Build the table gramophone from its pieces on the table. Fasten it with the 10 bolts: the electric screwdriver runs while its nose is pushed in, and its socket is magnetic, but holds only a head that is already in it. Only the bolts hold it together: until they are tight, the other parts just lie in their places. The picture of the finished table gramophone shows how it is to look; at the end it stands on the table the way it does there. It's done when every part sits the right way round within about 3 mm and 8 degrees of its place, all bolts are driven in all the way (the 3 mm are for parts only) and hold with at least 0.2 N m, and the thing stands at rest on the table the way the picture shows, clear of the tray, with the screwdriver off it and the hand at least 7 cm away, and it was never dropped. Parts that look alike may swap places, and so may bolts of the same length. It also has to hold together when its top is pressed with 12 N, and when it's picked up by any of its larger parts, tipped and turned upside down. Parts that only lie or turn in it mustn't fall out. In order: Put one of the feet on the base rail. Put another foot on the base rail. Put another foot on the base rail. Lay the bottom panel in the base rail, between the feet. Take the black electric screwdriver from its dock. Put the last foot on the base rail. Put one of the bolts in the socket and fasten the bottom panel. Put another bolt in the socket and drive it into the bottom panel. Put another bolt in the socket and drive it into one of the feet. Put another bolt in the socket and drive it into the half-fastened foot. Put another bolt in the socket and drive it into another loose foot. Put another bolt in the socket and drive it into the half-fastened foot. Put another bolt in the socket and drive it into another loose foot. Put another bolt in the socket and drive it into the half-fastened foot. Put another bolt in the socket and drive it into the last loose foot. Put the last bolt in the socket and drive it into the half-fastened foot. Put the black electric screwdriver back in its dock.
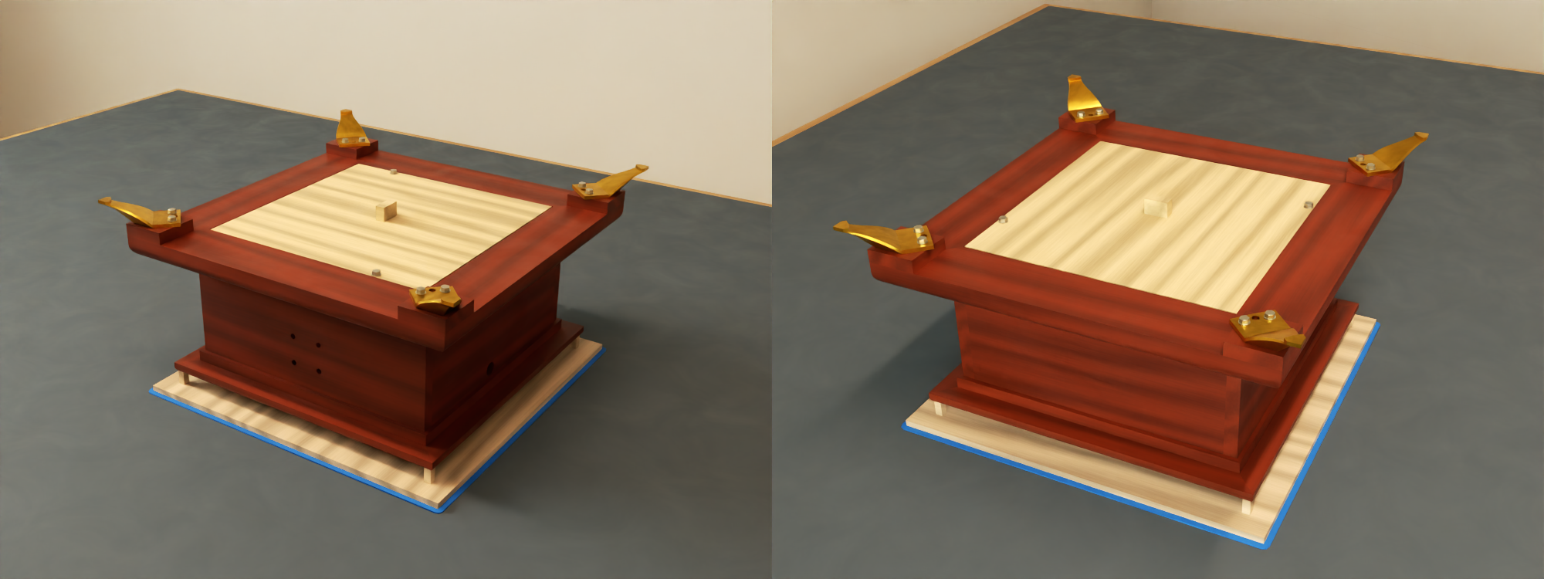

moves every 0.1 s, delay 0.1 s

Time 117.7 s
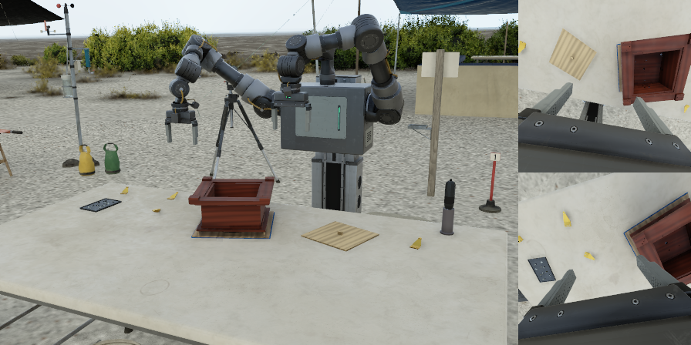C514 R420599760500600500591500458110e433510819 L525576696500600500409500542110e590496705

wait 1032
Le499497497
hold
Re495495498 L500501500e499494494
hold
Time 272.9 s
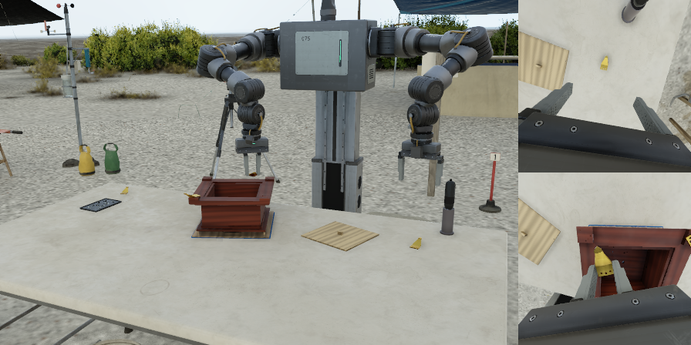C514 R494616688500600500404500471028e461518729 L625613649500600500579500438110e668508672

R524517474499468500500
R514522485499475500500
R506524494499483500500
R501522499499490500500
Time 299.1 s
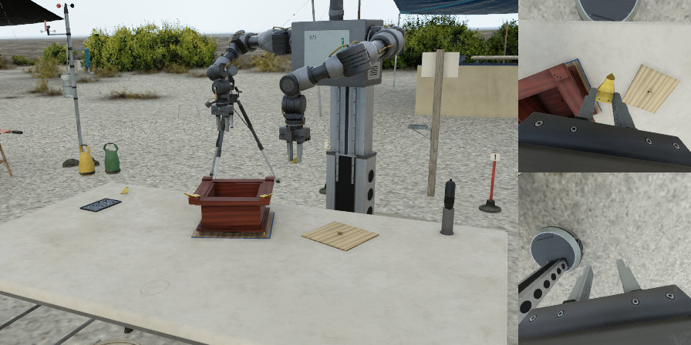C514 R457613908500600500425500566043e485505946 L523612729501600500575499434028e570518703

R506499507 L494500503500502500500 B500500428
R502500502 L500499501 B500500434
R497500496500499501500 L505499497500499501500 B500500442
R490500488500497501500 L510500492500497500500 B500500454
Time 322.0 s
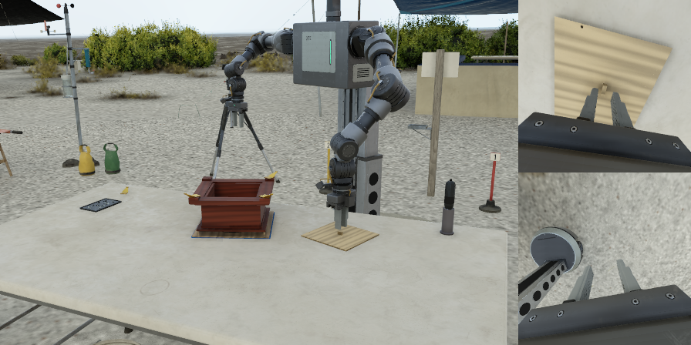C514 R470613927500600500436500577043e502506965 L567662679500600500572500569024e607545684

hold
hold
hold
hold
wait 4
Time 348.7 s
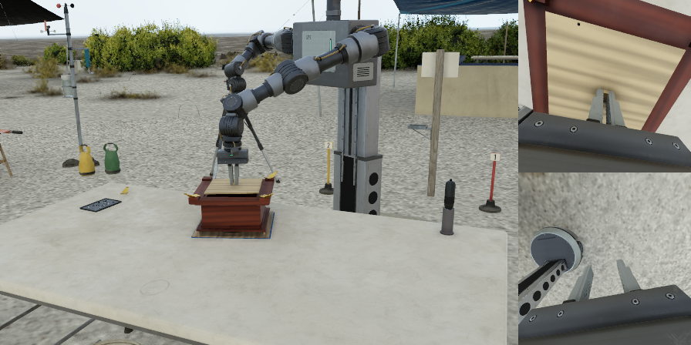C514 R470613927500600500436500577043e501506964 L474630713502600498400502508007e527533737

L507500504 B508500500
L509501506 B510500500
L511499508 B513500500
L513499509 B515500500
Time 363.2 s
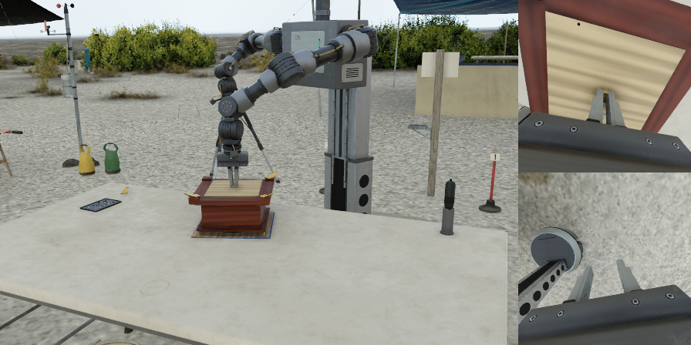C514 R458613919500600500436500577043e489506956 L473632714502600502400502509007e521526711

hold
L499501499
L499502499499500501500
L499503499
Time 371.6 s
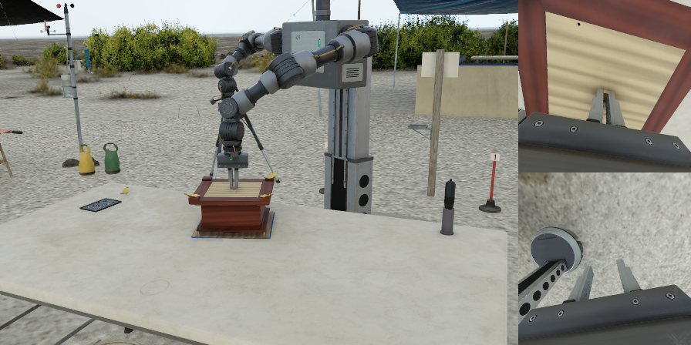C514 R458613919500600500436500577043e489506956 L473634713501600500400500509008e522527711

hold
L500500500500500500532
L500495500
L500489500
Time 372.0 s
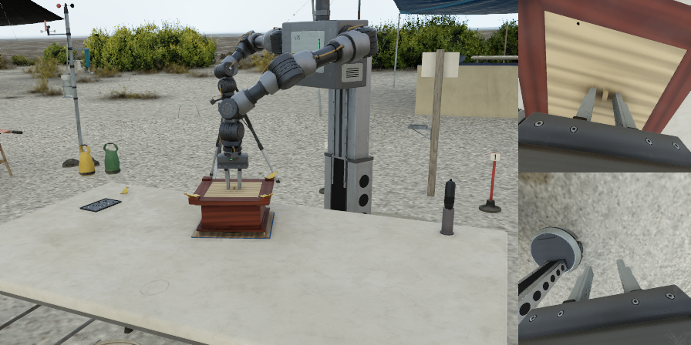C514 R458613919500600500436500577043e489506956 L473634713501600500400501509045e522527711

L501477499500498500500
L503467498501494500500
L511462497502487500500
L522465496504481500500
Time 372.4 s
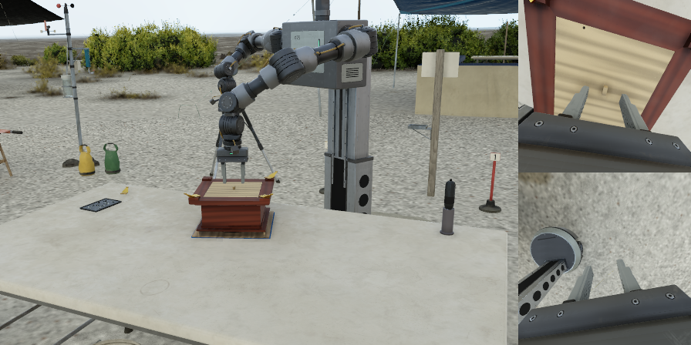C514 R457613919500600500436500577043e489506956 L473624713500600501400500504056e524518704

L537476494505476500500
L548487491505473500500
L555495489505472499500
L557499488506473498500
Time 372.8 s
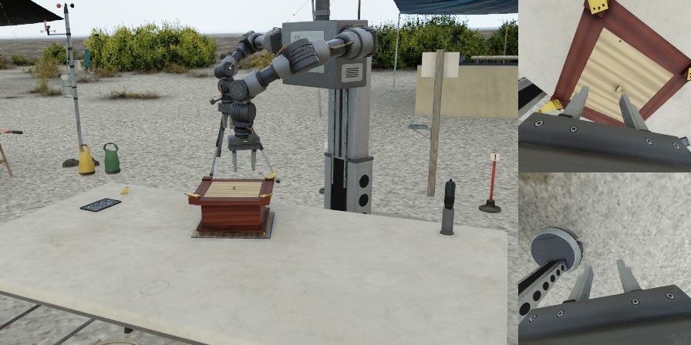C514 R457613919500600500436500577043e489506956 L488616710499600506404501471056e541514686

L557500488506474498500
L557500488506474497500
L556500488506474497500
L557501487506474496500
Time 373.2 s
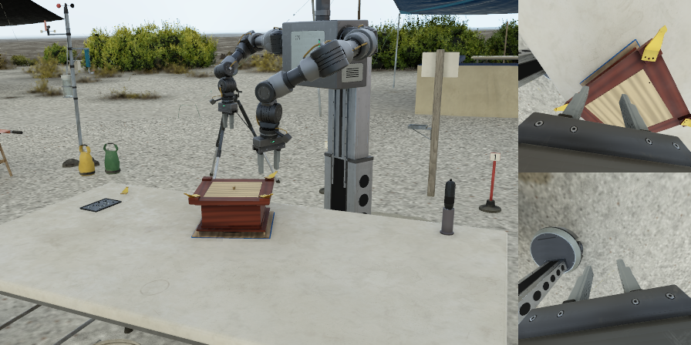C514 R458613919500600500436500577043e489506956 L511615705498599513421507439056e564516674

L557500488506474496500
L557500490506474496500
L556500490505474496500
L556499490506475495500
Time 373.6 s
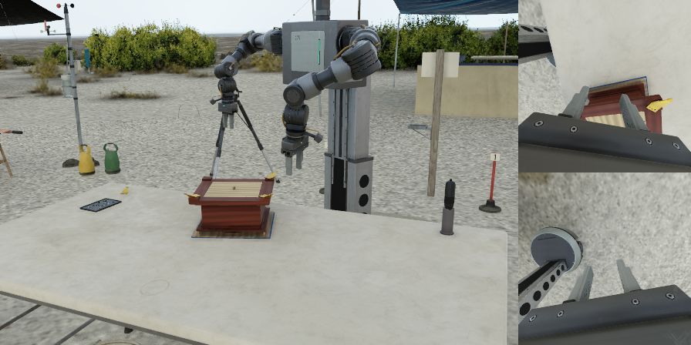C514 R458613919500600500436500577043e489506956 L533615700497598520449516415056e589517668

L556499489506475494500
L556499489506474494500
L556499488506474494500
L557498488506475493500
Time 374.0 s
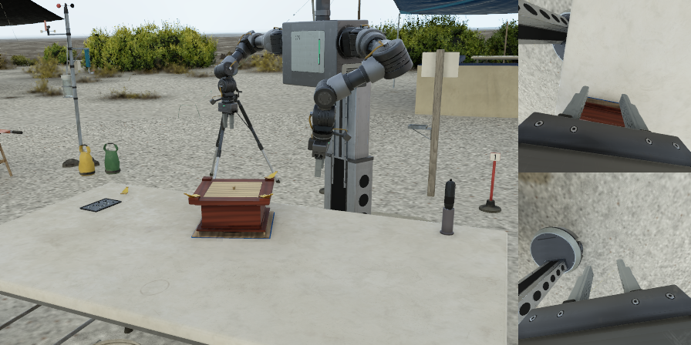C514 R458613919500600500436500577043e489506956 L555615696496596526483525405056e613516668

L556498487506475493500
L556500488506475493500
L557500488507475492500
L557500489507476492500
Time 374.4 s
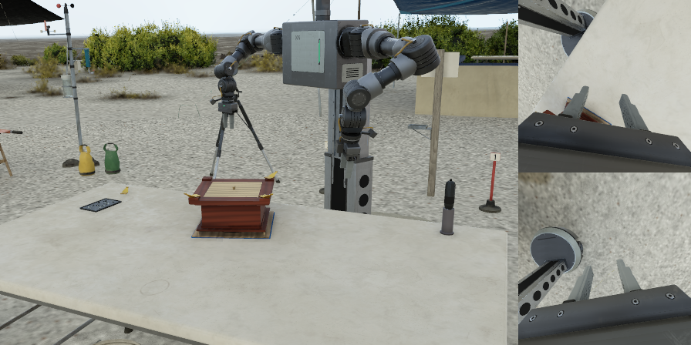C514 R458613919500600500436500577043e489506956 L578614690494594532519533408056e634513673

L557499489506476491500
L557499489506476491500
L556499489507475490500
L557499490507475490500
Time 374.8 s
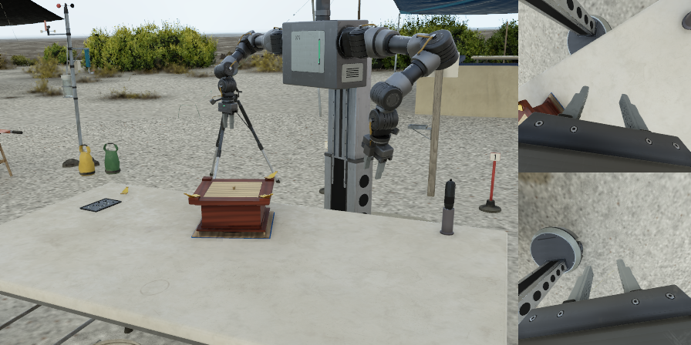C514 R458613919500600500436500577043e489506956 L601614685493592539553536423056e648509680

L556499490506476490500
L556500490506477490500
L556501489507477489500e512499509
Re500500500 L558501489507477488500
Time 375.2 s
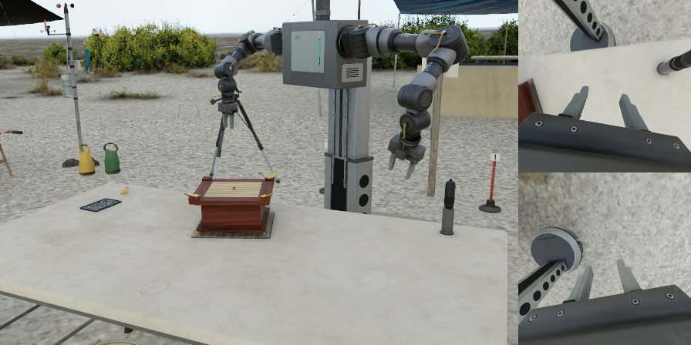C514 R458613919500600500436500577043e489506956 L623614681492589544579533449056e655507685

L558500489507477488500
L558499488507477488500
L556501488507477487500
L554503488507477486500
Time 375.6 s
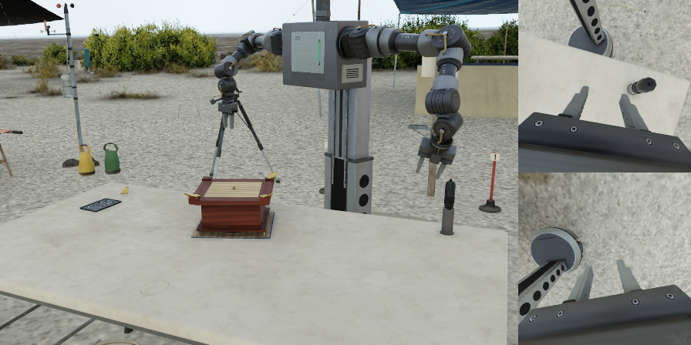C514 R458613919500600500436500577043e489506956 L646614676491586550595522480056e654508684

L545510490507478487500
L534518493507480488500
L521525499505485490500
L510527505503490492500
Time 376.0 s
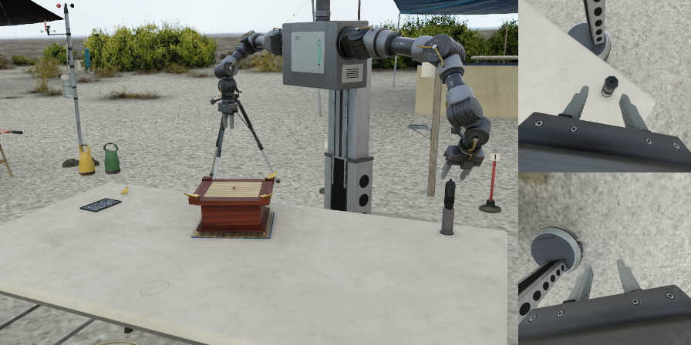C514 R458613919500600500436500577043e489506956 L662618672490582556599505511056e645518679

L502522509501495496500
L499515508500498498500
L499507505
L499503502
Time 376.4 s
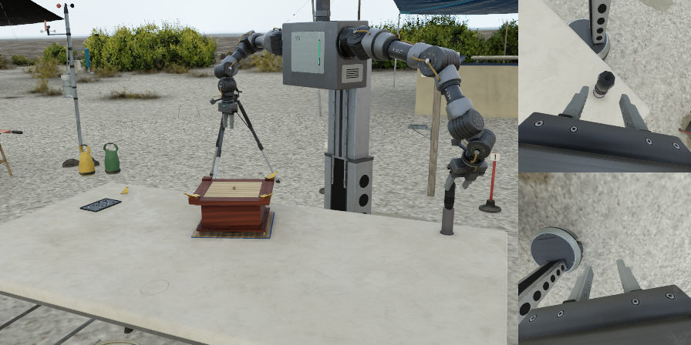C514 R458613919500600500436500577043e489506956 L664626675490582557598500517056e645521679

L500501500500500500500
hold
hold
hold
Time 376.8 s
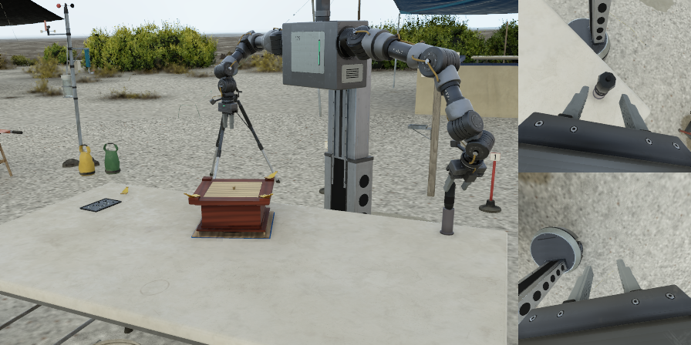C514 R458613919500600500436500577043e489506956 L664627675490582557598500517056e645521679

hold
hold
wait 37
L500502502
L499505505
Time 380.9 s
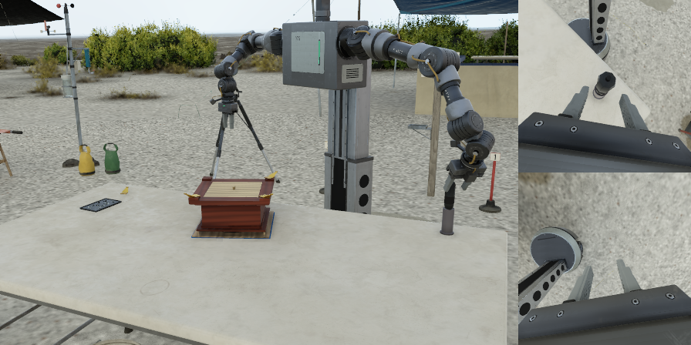C514 R458613919500600500436500577043e489506956 L664627675490582557598500517056e645521679

L498510508
L496514511
L496518513
L497518514
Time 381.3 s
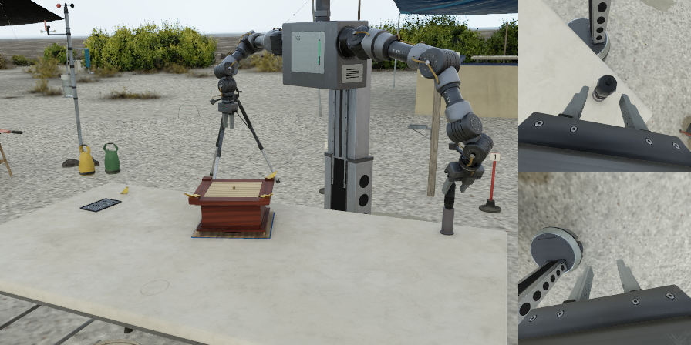C514 R458613919500600500436500577043e489506956 L663631679490582557598500517056e645523680

L497517513
L498514511
L497511509
L498508506
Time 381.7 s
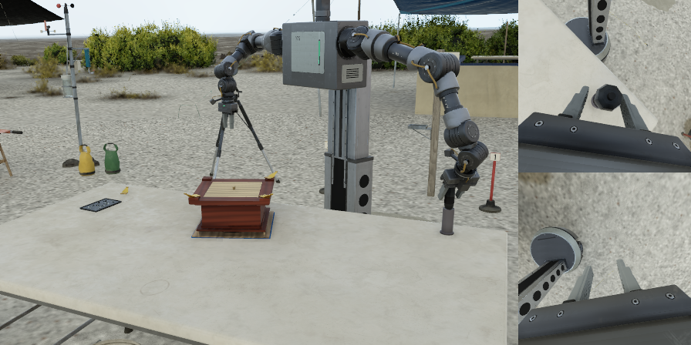C514 R458613919500600500436500577043e489506956 L662638684490582557598500517056e645525681

L499505504
L500503502
hold
hold
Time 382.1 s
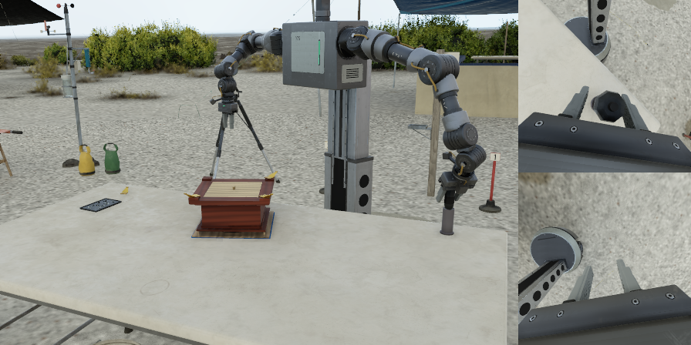C514 R458613919500600500436500577043e489506956 L661640685490582557598500517056e645526681

hold
L500500500500500500460
L500500500500500500460
L500500500500500500460
L500500500500500500460
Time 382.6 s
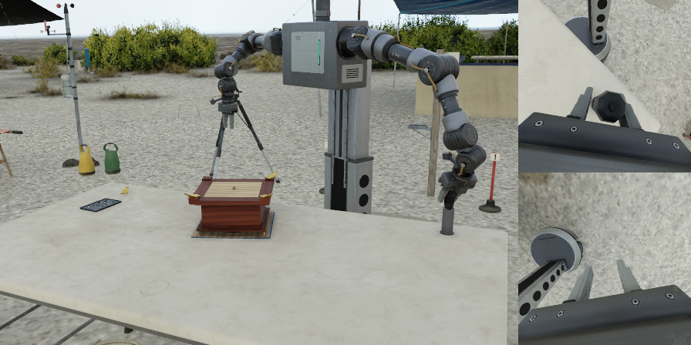C514 R458613919500600500436500577043e489506956 L661640685490582557598500517031e645526681

L499500500500500500469
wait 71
L500497500
L500491500
L500481500
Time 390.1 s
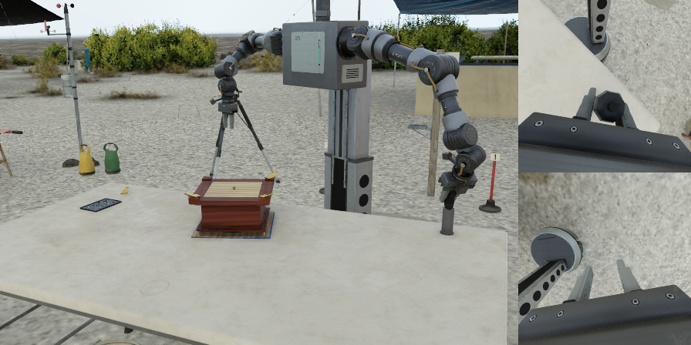C514 R458613919500600500436500577043e489506956 L661639685490582557599500517031e645525681

L501470500
L501462500
L501457500
L500454501500499501500
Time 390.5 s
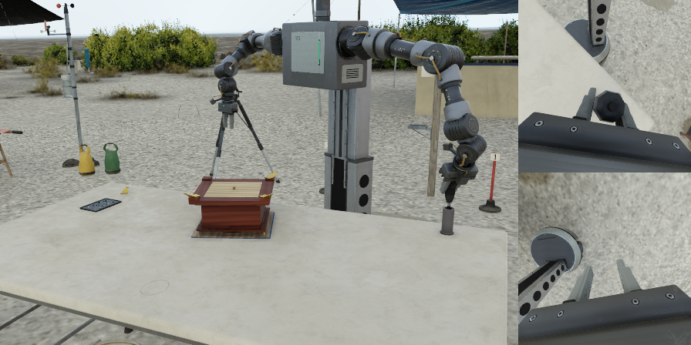C514 R458613919500600500436500577043e489506956 L661628685490582556598500517031e651513682

L499452501
L497450501500498500500
L494448501500496500500
L486451502500495500500
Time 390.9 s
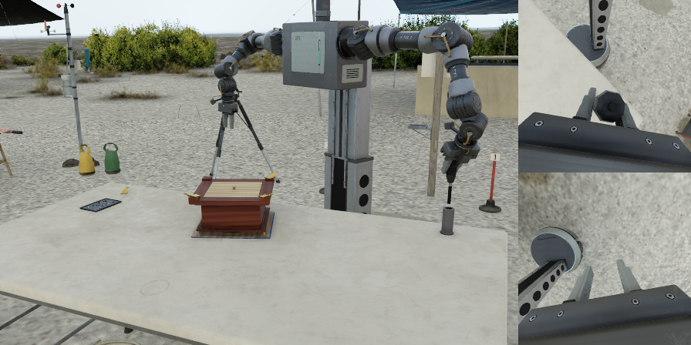C514 R458613919500600500436500577043e489506956 L661608685489583555598500519031e659498688

L475457502500495500500
L462467502501495500500
L450477501500494500500
L443486501500494500500
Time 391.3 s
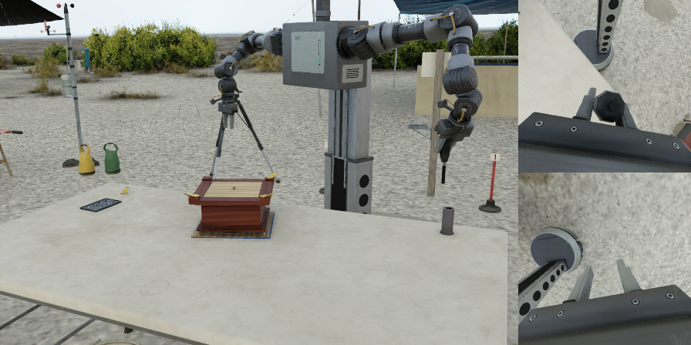C514 R458613919500600500436500577043e489506956 L649593686486583554597500526031e664489694

L442492502500495500500
L441494503500495500500
L441495503500495501500
L440494503500495501500
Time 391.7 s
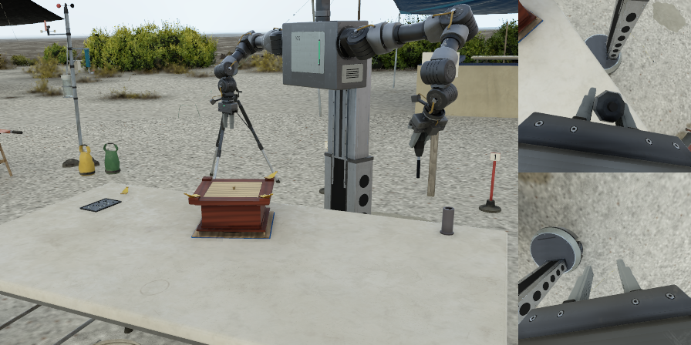C514 R458613919500600500436500577043e489506956 L626590687482583553594499533031e663492692

L439494504500495501500
L439493503500494500500
L440494503500494500500
L441495503500495500500
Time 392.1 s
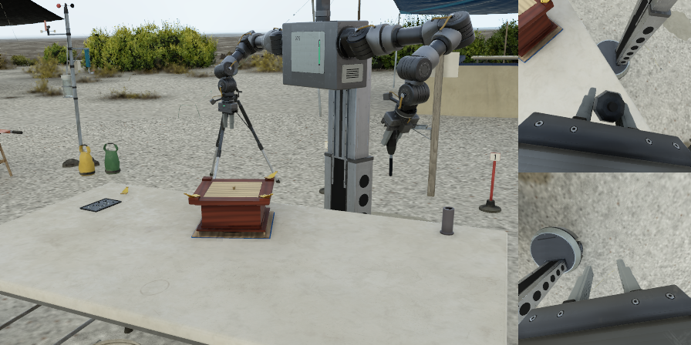C514 R458613919500600500436500577043e489506956 L602588689478583551592499540031e658498687

L441495503500495501500
L441495503499495501500
L442494504500495501500
L442493504500495500500
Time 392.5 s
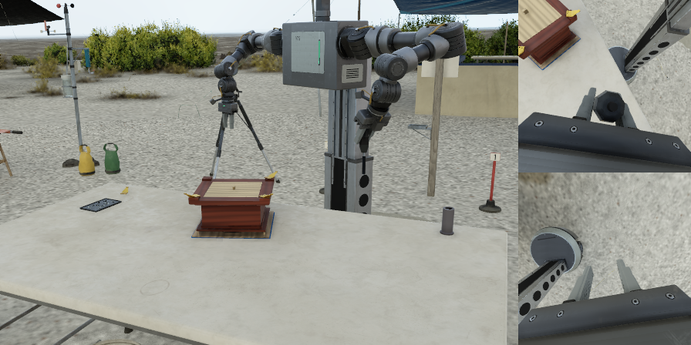C514 R458613919500600500436500577043e489506956 L579586690475584549589500546031e648506680

L442492503500495500500e464517481
L441493502500495501500
L440494502500495501500
L441495503500495500500
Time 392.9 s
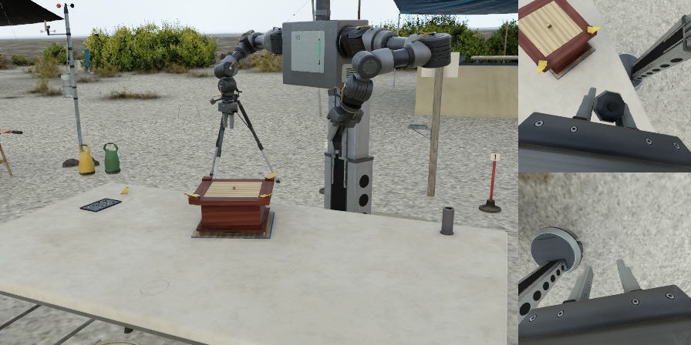C514 R458613919500600500436500577043e488505956 L556584692471583547585500552031e632513673

L442493503499495500500e454513487
Re503503501 L442493504499495500500
L442492504500495501500
L441491504500495501500
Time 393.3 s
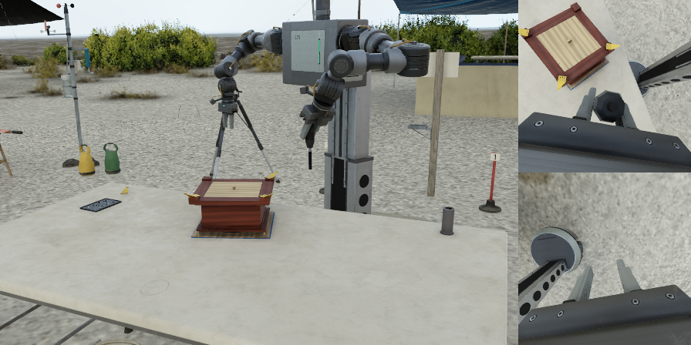C514 R458613919500600500436500577043e489506956 L533582693468584545582500558031e613519668

L441491502500495501500
L441492502500495500500
L441493502500495500500
L441493503500494501500e447498504
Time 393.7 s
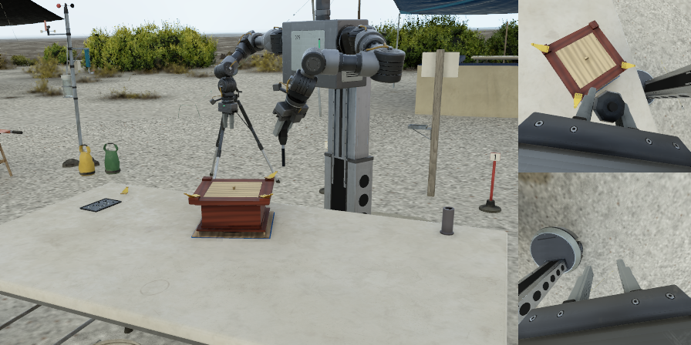C514 R458613919500600500436500577043e489506956 L509579695465583543578500563031e591521668

Re500500500 L442493503500494501500
L442491504500495501500
L442491504500495501500
L441491503500495501500
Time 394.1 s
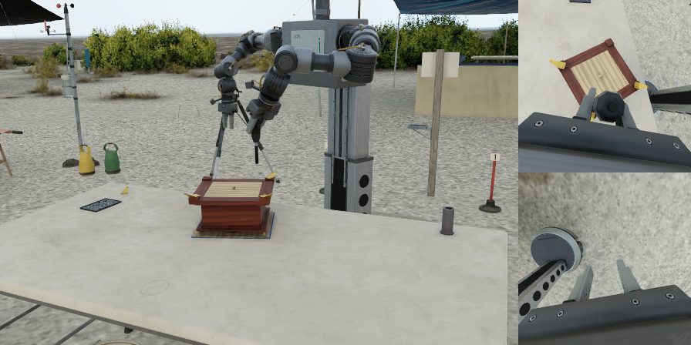C514 R458613919500600500436500577043e489506956 L486576696462583541573500568031e570520672

L441495503500494501500
L446502502500494501500
L454510501500495501500
L468516500500496500500
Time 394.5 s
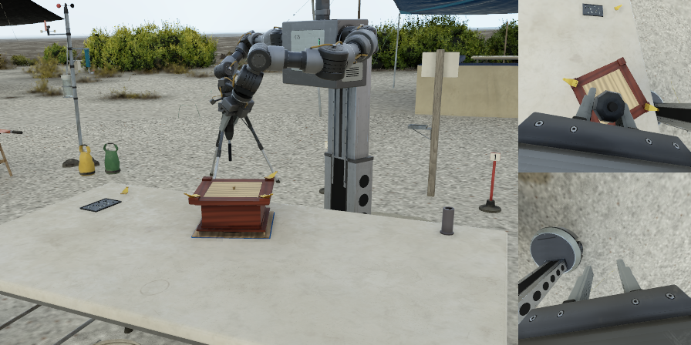C514 R457613919500600500436500577043e489506956 L463576698458582539568500573031e551518681

L482517500500496500500
L494514499
hold
L501501499
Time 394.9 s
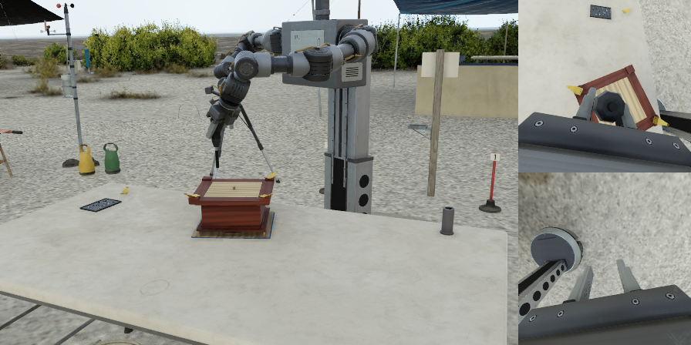C514 R457613919500600500436500577043e489506956 L456582698457582537565500576031e546520684

hold
hold
hold
hold
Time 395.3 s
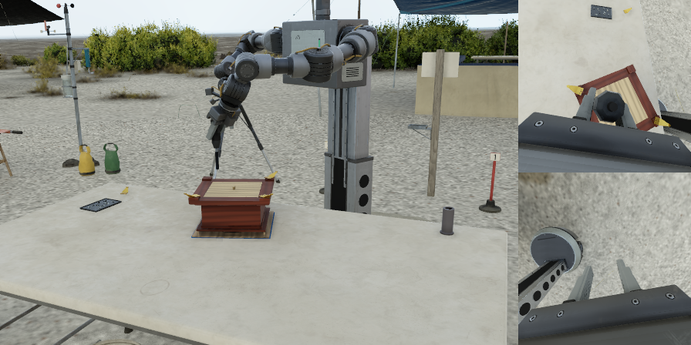C514 R457613919500600500436500577043e489506956 L456582698457582537565500576031e546520684

hold
B500500499
R502500502 L498499502 B500500493
R506500508500502500500 L493499507500502500500 B500500482
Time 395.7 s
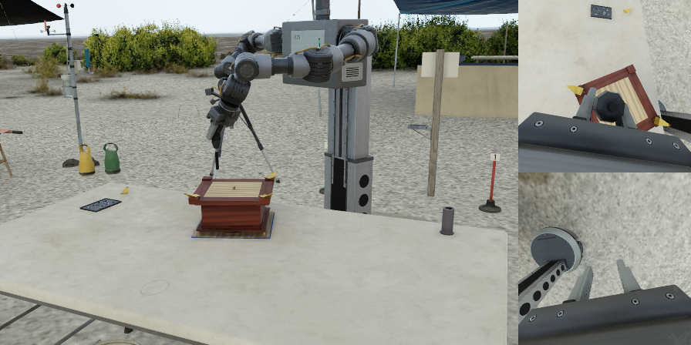C514 R458613919500600500436500577043e490506957 L456582698457582537565500576031e545520684

R512500515500504500500 L485499516500504500500 B500500470
R516501520500505500500 L480498522499505500500 B500500460
R518501522500505500500 L480498525499505500500 B500500452
R519500520500504500500 L482497524499504501500 B500500443
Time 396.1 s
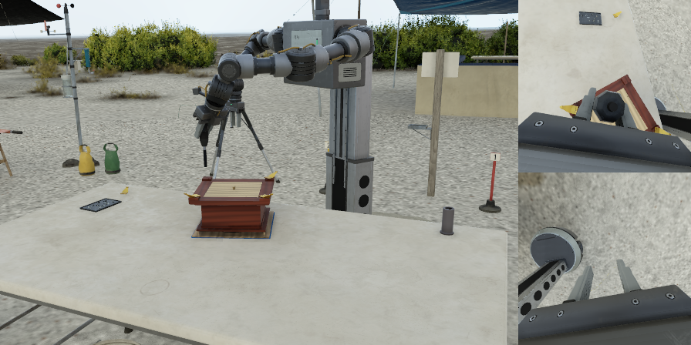C514 R473613935500600500448500586043e513504967 L439582717463582543576500566031e521519696

R519500516499504500500 L485499523500504500500 B500500435
R519499513500504500500e524498503 L487499521500504500500 B500500429
R517500511500504500500 L490498520500504500500 B500500424
R513500509500503501500 L493498517e491495515 B500500422
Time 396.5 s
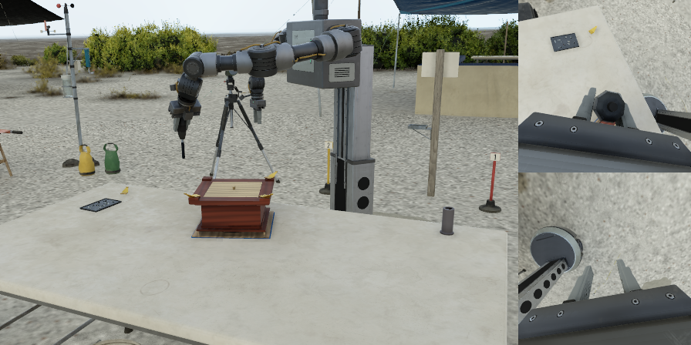C514 R504612958500600500472500596043e553503977 L416582756475582552590500544031e490516722

R511501506500502500500e512498499 L496499513500502501500 B500500420
R508499503500502500500 L498499507e497499506 B500500420
R504498500500501500500e501496500 B500500422
R500500498 L502501497e500503496 B500500426
